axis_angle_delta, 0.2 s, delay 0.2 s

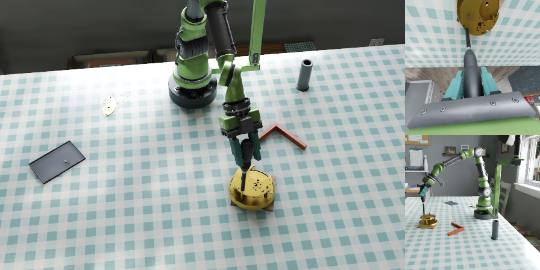R 481 98 983, 55 16 -82, -28 96 0, 39. Camera 1229 -98 1974, -64 7 -76, 11 99 0

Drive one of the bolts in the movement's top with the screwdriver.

position: 0.1 0.0 0.7; rotation: 0.39 0.92 -0.03 0.4; gripper: 2.9
